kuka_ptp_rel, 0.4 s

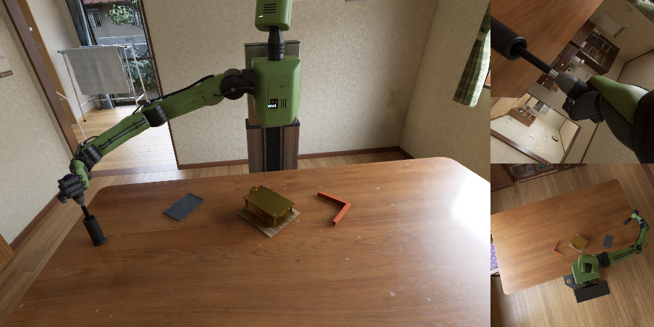R joints -5 75 47 51 -17, 491 -711 1003, 87 -49 -4, 49 87 -4, 0, tips 35 64 103, 20 37 68, 6 36 67, -10 34 61. Torso joints 655. Base. Camera 1103 -127 1440, -86 -1 -51, 2 100 -6

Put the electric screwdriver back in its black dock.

PTP_REL {A1 -0.02, A2 -0.44, A3 0.09, A4 -0.12, A5 -0.47}
SET_torso({t1 -40.9})
